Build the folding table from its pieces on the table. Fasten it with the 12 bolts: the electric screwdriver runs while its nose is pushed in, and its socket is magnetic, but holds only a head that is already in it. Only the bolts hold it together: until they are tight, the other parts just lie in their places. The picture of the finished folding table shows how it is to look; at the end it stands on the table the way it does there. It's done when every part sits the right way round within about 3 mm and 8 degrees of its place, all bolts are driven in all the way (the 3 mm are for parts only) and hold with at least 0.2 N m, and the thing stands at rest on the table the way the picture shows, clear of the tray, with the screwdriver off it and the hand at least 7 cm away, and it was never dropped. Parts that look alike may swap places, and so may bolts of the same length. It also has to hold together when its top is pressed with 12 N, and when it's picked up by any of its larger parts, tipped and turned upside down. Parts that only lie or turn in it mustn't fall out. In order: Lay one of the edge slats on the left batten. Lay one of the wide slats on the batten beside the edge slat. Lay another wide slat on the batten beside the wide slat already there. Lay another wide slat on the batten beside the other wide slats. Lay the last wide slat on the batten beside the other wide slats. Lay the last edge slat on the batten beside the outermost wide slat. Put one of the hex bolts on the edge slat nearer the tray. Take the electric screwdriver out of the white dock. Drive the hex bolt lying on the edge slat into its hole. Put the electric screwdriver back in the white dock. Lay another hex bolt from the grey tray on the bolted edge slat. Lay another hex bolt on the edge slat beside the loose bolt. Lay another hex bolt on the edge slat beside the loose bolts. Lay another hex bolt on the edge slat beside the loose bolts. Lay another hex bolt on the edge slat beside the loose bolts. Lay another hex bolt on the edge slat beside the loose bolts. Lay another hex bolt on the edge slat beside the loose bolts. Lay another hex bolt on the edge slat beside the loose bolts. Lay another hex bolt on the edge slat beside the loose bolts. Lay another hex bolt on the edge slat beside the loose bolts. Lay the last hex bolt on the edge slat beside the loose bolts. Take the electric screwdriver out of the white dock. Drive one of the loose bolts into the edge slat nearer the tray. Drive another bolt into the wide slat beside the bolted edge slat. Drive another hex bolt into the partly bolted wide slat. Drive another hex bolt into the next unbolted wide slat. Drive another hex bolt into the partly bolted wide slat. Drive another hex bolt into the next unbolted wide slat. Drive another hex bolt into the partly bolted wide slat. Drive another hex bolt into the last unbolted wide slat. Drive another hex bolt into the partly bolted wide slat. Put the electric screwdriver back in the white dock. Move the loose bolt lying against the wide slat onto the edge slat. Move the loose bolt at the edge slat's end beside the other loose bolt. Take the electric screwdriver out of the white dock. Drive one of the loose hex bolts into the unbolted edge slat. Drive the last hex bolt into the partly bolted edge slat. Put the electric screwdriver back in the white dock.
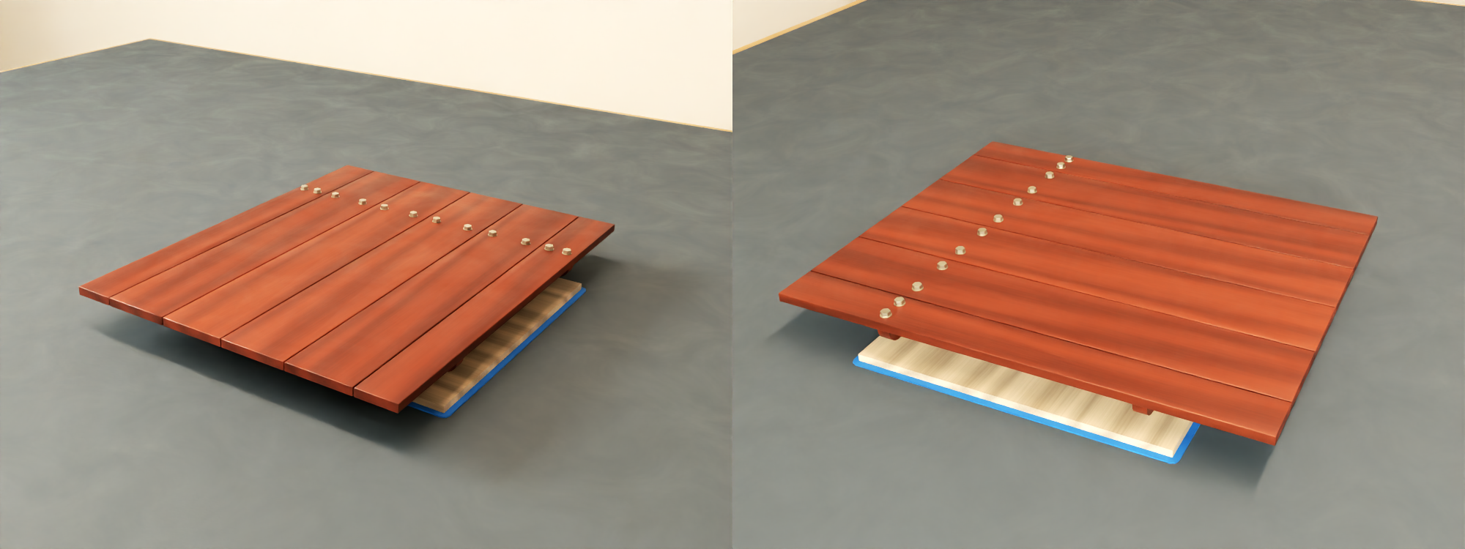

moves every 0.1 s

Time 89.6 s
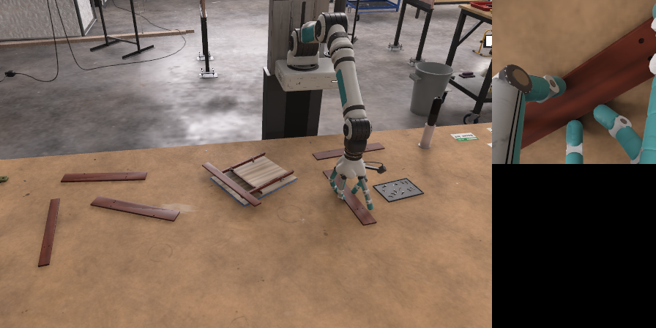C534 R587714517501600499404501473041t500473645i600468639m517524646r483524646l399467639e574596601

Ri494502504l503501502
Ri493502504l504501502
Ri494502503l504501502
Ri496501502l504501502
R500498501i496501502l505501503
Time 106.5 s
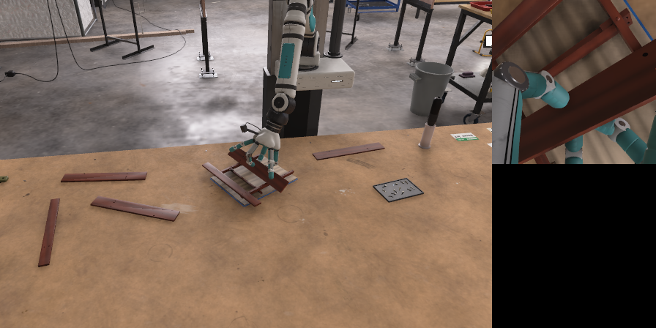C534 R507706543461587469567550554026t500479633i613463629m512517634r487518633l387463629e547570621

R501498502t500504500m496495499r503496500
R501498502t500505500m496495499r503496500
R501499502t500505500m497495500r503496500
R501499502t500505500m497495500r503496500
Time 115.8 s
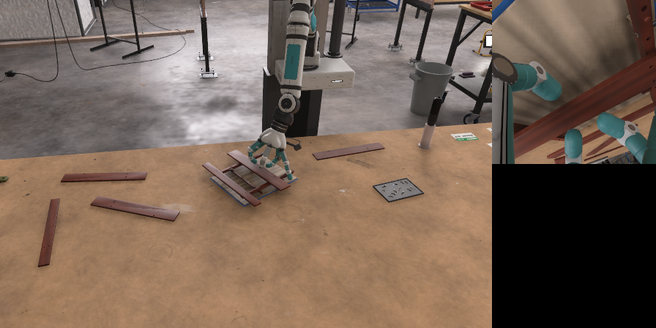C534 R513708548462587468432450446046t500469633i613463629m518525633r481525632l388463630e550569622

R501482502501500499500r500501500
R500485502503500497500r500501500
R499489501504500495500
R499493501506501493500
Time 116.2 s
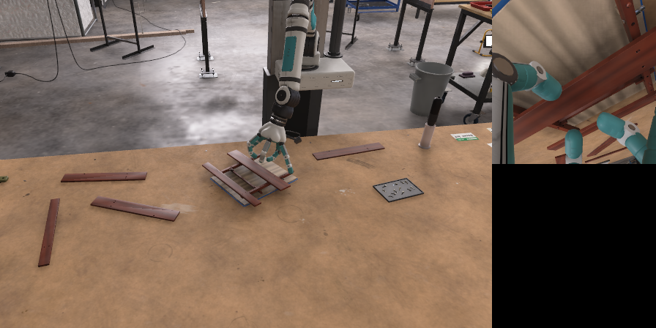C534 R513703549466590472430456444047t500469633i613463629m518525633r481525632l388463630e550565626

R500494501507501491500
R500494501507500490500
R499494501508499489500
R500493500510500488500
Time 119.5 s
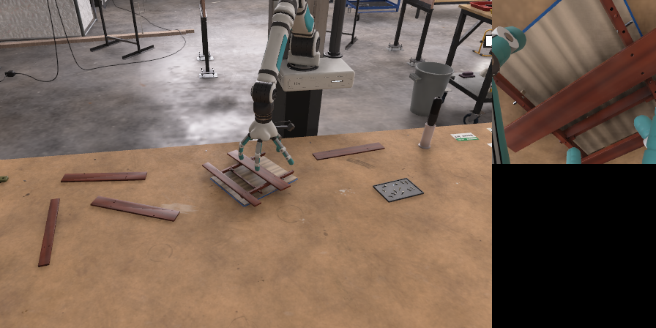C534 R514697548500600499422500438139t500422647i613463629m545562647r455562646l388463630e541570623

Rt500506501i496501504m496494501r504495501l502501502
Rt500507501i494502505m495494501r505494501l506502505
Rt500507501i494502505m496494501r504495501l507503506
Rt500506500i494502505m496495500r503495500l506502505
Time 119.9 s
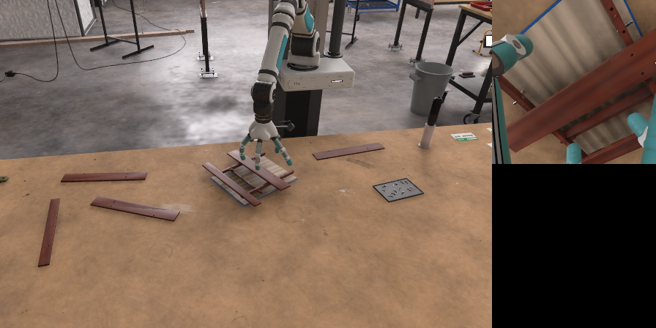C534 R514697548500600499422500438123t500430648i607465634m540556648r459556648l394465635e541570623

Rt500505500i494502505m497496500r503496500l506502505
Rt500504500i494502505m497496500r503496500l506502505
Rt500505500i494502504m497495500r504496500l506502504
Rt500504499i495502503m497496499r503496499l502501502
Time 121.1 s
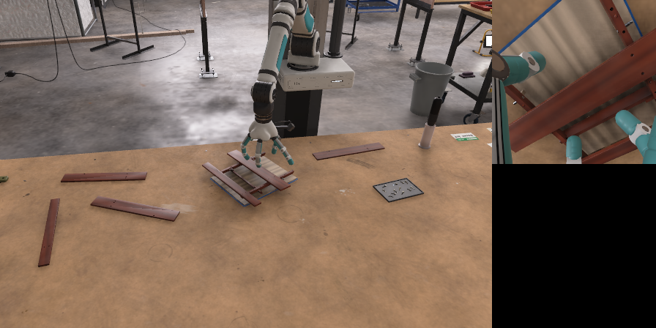C534 R514697548500600499422500438092t500446647i612464629m532544646r468544646l389464631e541570623

Rt500501500m500499500r500499500l498499498
Rt500504500i499500501m497496500r503496500l499500499
Rt500508499i496501503m496494499r504494499l503501502
Rt500508499i494502505m495493499r505493499l506502505
Rt500500501i502500499m500500501r500500501l497499497
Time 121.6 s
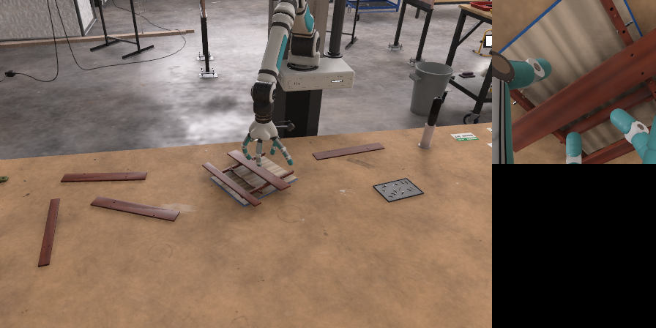C534 R514697548500600499422500438078t500454646i609464632m528538646r472538646l394466635e541570623

Rt500501501i504499497m500499501r501499501
Rt500500501
Rt500505499i499500501m497496499r503496499l496498496
Rt500509498i496501503m495494499r505494499l501500501
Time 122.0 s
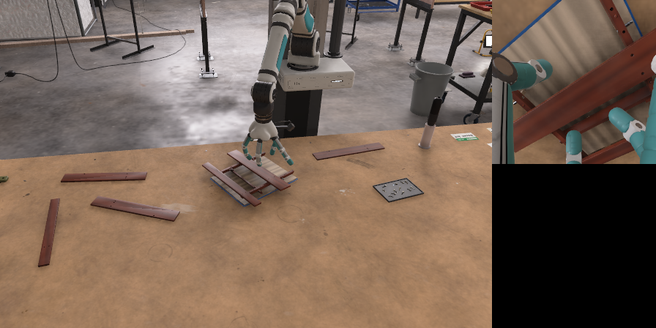C534 R514697548500600499422500438075t500455647i611464631m527537646r473537647l391465633e541570623

Ri494502505l504501503
Rt500507499i494502505m496495499r504495499l506502504
Rt500496502i505498495m501501501r499501501l495498495
Rt500494502l492497493
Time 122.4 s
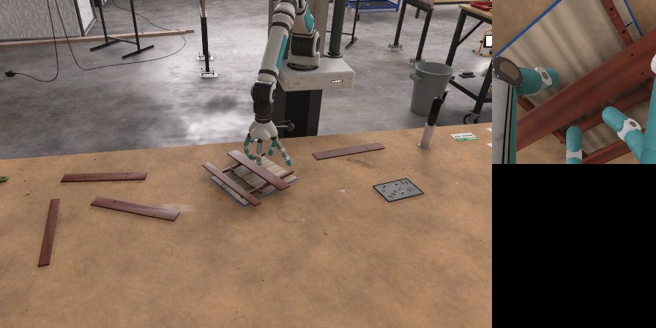C534 R514697548500600499422500438061t500462646i607465635m523532646r477532646l395466635e541570623

Rt500495501m502503501
Rl497499497
Rr499501500
hold
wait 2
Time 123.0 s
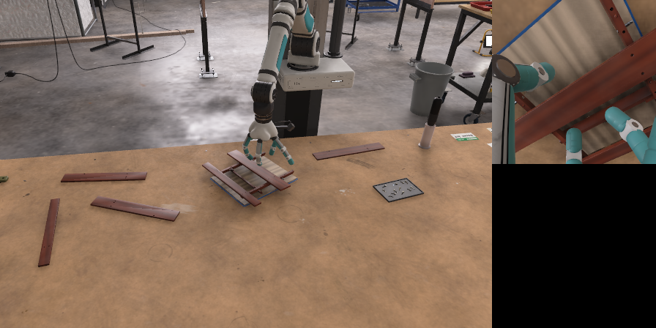C534 R514697548500600499422500438070t500457647i613463629m525535647r475535647l387463629e541570623

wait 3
R499500500
R494504498499499501500
R489509495498499502500
R487515494498499503500
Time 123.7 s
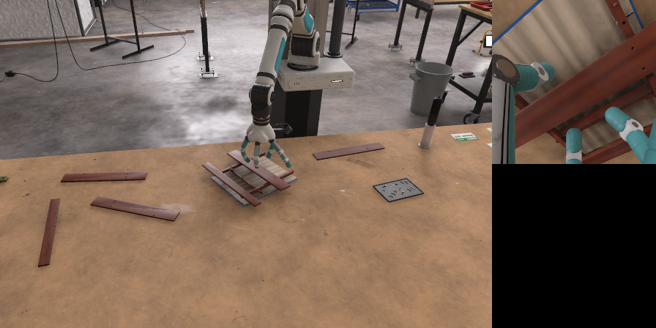C534 R510700546499600498422497437070t500457647i613463629m525535647r475535647l387463629e540572621

R487518494498499503500
R492517497
R497512499
R500505501
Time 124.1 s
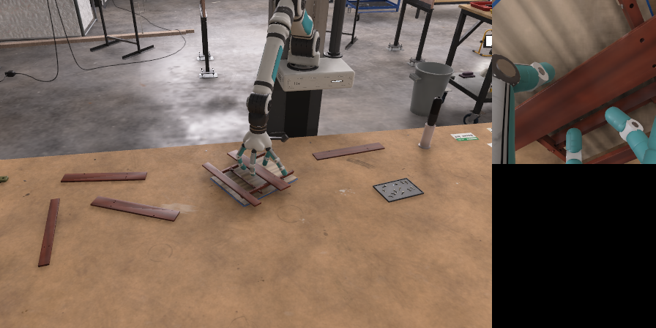C534 R507707545497600496423495436070t500457647i613463629m525535647r475535647l387463629e538576618

hold
hold
Rt500502500m499498500r501498500
Rt500506500m497496500r503495500
Rt500509500m495493500r505493500
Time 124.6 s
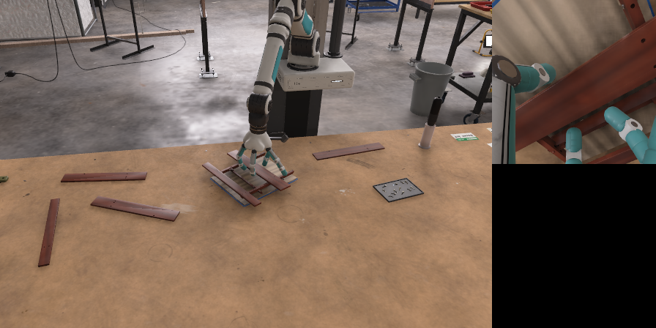C534 R508707545497600496423495437065t500460647i613463629m524533647r476533647l387463629e538576618

Rt500510500m494491500r506491500
Rt500510500m493491500r507491500
Rt500511500m493491500r507491500
Rt500503498i499500501m499498498r501498498l501500501
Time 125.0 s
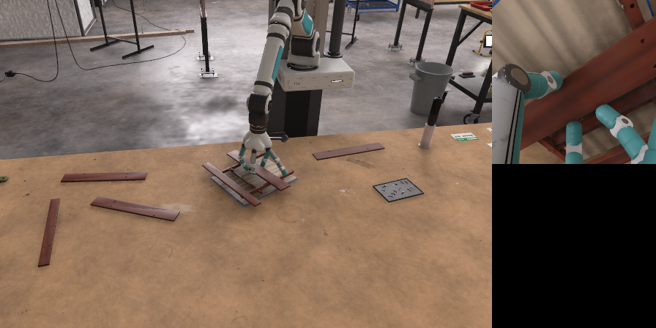C534 R508706545497600496423495437047t500468648i613463629m518526648r482526648l387463629e538576618

Rt500505496i497501503m499497497r502496497l503501503
Ri496502504r501496497l505502504
Rt500509498i494502505m498494499r502494499l506502505
Ri494502505r502494499l506502505
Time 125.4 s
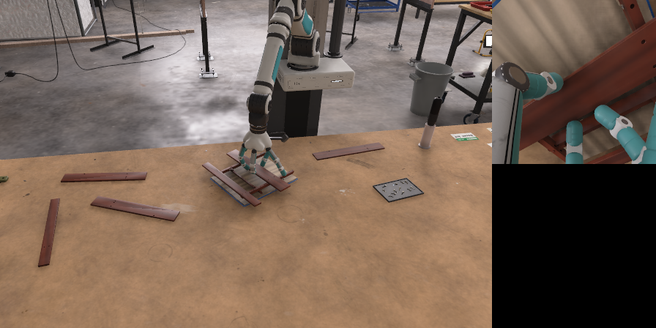C534 R508707545497600496423495437045t500469646i609465633m517525646r482525646l392465633e538576618

Rt500508498i494502505
Ri494502504m499494498l505502504
Ri494502504r502493498l506502504
Ri495502503r501493498l506502504
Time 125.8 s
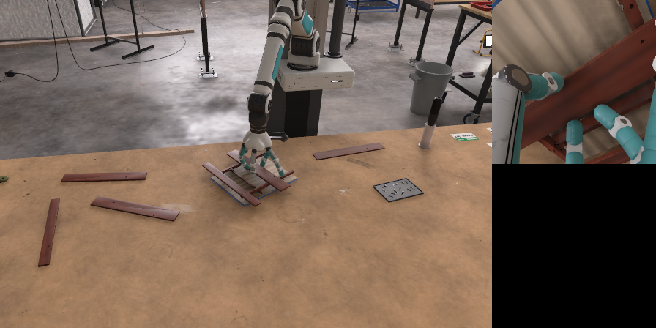C534 R508706545497600496423495437045t500470647i601467638m517525647r483525647l398467638e538576618

hold
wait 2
Rm500494498
hold
R500499501
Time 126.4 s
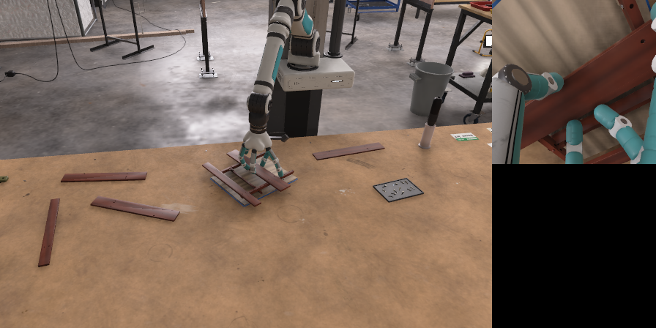C534 R508706545497600496423495436045t500470647i598468640m517525647r483525647l402468640e538576618

R501496501r500493498
R501492501m497496498r503496498
R500488500501500499500t500506498i498500502m496496499r504496498l502501501
R500485500502500498500i496501503m496496498l504501502
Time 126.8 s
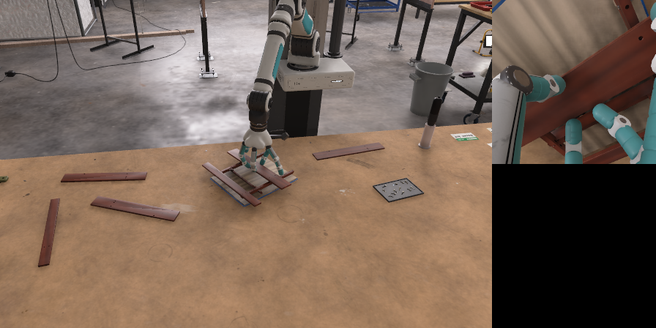C534 R508704545497600497423496436040t500473646i598468640m516523646r484523646l402468640e538575619

R500484500502500497500t500507497i494502503m497495498r503495497l506502503
R500487500502500497500r503495498l505502503
R500494501i496501502l504502503
Ri497501502l503501502
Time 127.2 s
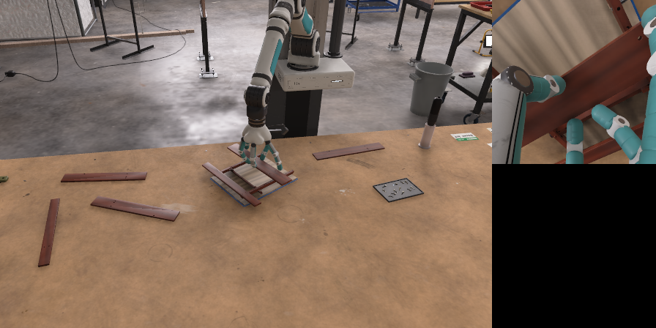C534 R508699545501600500423500436039t500473646i592470643m515523646r485523646l408470644e538574620

hold
Ri498501501l502500501
hold
R500498501
R500493499
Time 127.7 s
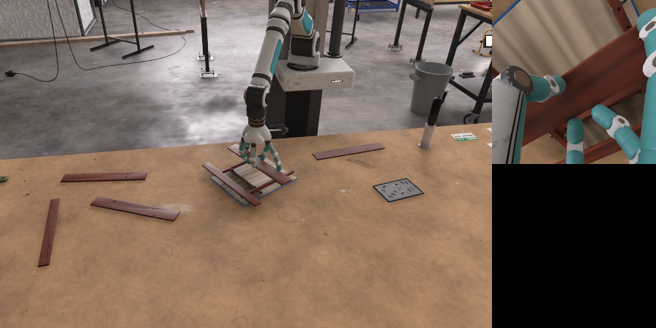C534 R508699545501600500423500436039t500473646i589471645m515523646r485523646l410471645e538574620

R498489495
R494491484
R489496473500501500500
R486500464
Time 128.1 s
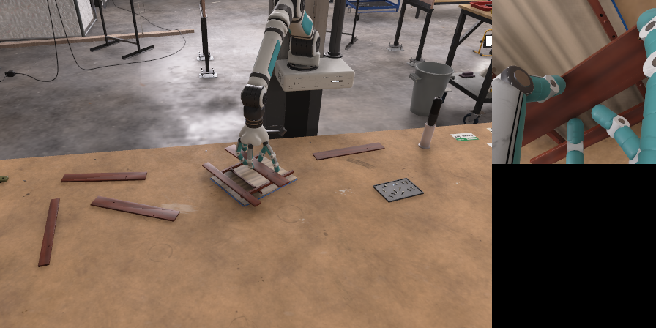C534 R505696536501600500422500437039t500473646i589471645m515523646r485523646l411471645e537577617

R485501461
R485500462
R487499466
R491500476
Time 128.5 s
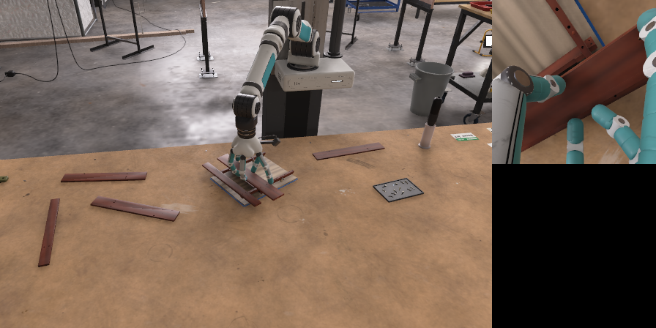C534 R499697520501600500422501437039t500473646i589471645m515523646r485523646l411471645e534592608

R495502486
R497501494
R499500499
R500499501499501500500
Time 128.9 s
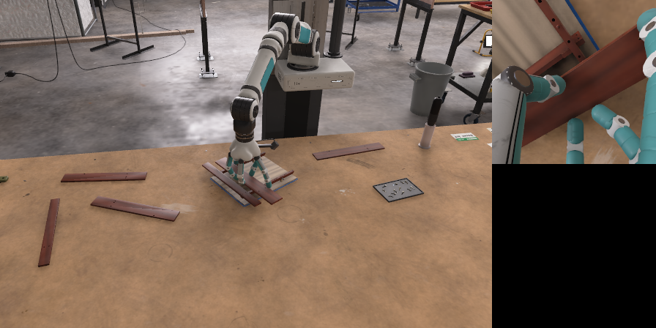C534 R498698518501600500422500437039t500473646i589471645m515523646r485523646l411471645e533597606

hold
hold
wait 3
R498499505500500501500
R494502513499499502500
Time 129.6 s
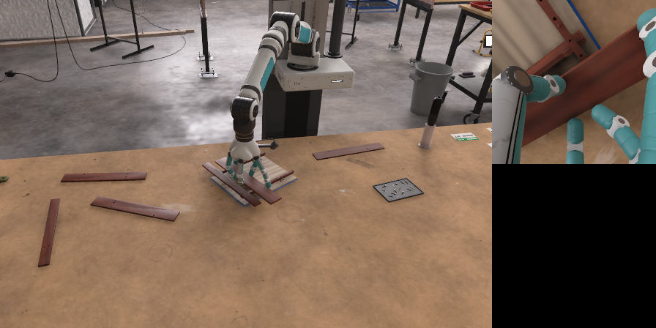C534 R497698519500600499422500438039t500473646i589471645m515523646r485523646l411471645e533596606

R490504522498499502500
R486505530498500502500
R487508528498500503500
R492512518
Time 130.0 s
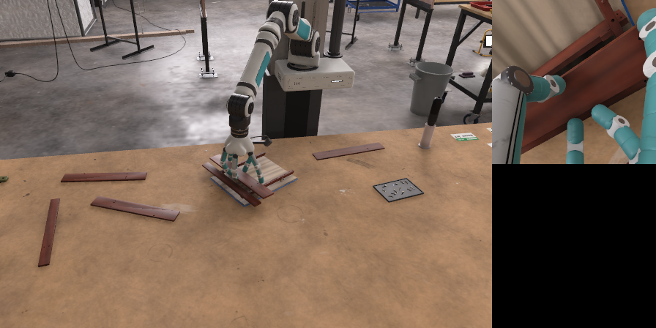C534 R491702529496600496422495437039t500473646i589471645m515523646r485523646l411471645e531588611

R497513508
R499511503
R499505501
hold
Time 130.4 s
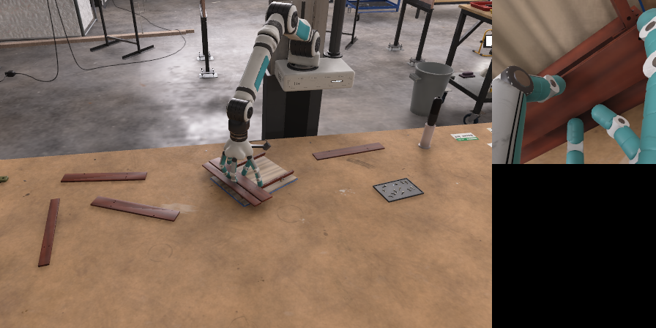C534 R491706530496600496422495437039t500473646i589471645m515523646r485523646l411471645e530589611

R501499501
R501499501
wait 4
Rt500502498i505498497m500498499r499498499l495499497
Rt500493500i515495491m505505500r494505500l487496492
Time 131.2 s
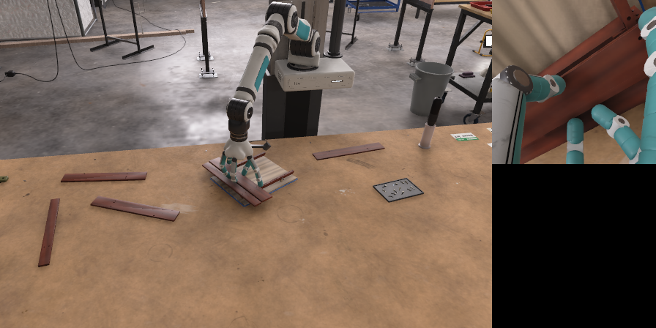C534 R491706530496600496422495437039t500472646i592470644m515523646r485523646l408470644e530589611

Rt500487501i517494489m509510501r491510501l479493485
Rt500487501i513496491m509511501r491511501l482494487
Ri510497492
Ri507498494m502503500l495499496
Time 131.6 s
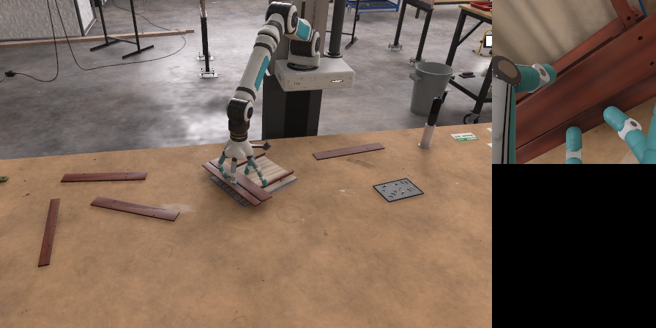C534 R491706530496600496422495437066t500459647i609465632m524533647r476533647l388464630e530589611

Rr499501500
Rt500499500i503499498
hold
hold
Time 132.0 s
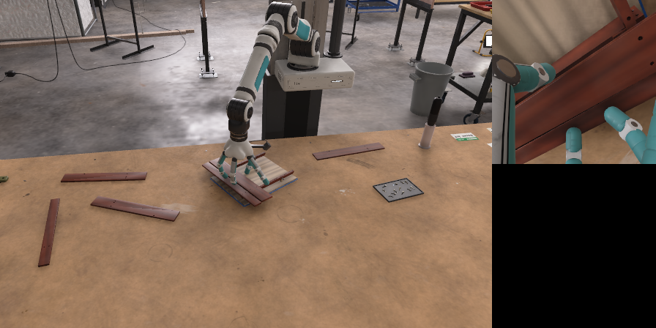C534 R491706530496600496422495437068t500458647i613463629m525534647r475534647l387464629e530589611

hold
hold
R500499501498500502500
R501500501496500504500
R501501500495500506500
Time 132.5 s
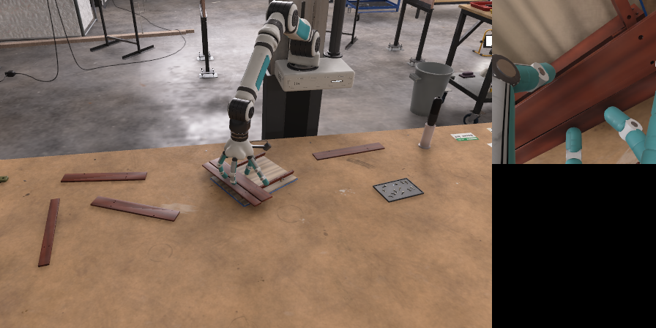C534 R491706530494600494422491437068t500458647i613463629m525534647r475534647l387464629e531588612

R501501499496500506500
R499500499
R497499499499501501500
R496499499
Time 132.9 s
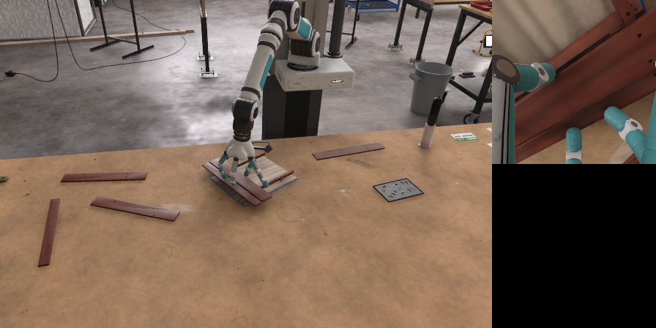C534 R490706529488599490423485438068t500458647i613463629m525534647r475534647l387464629e532587612

R497499498
R498499498
R498499499
R501499501
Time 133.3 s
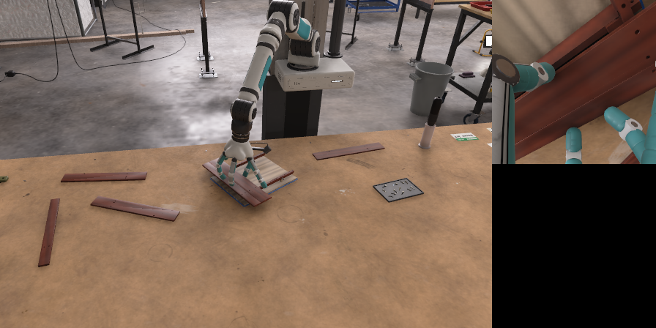C534 R489706528488599490423485439068t500457647i613463629m525534647r475534647l387464629e532588612

R504499503t500501500
R505494504
R504487504
R508480506501500498500
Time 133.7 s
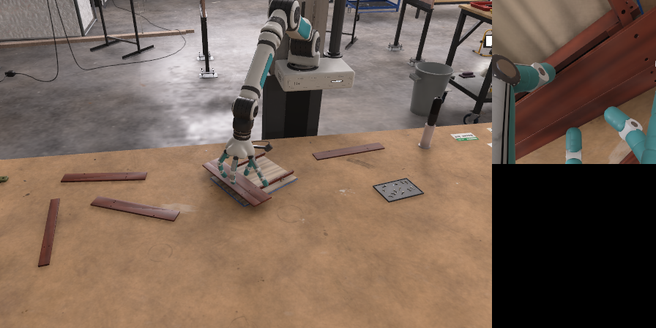C534 R490704529488599490423484439068t500458647i613463629m525534647r475534647l387464629e533585613

R514476510503500496500
R519470513505500494500
R522467515506500493500
R520471513505500494500
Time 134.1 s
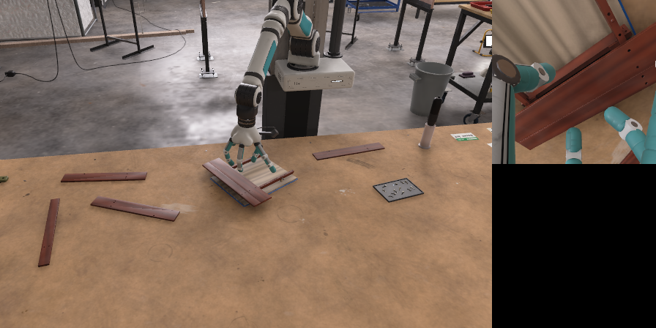C534 R498693534496600496422494438068t500458647i613463629m525534647r475534647l387464629e536578617

R515479510504500495500
R508489506
hold
hold
